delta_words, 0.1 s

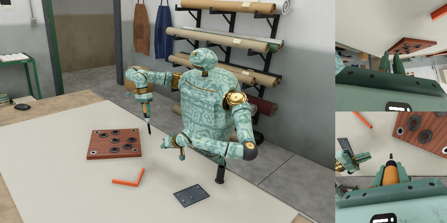R -96 621 1313, 18 96 -22, -63 29 72, 31. L 11 753 1180, -51 63 59, -86 -30 -42, 15. Base. Camera 863, 2 42 91, 100 -4 0

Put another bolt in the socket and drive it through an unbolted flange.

R left 34 down 17 away 32 tipaway 5 tipleft 4 close 31 L right 20 down 6 near 37 tipnear 17 cw 16 tipleft 9
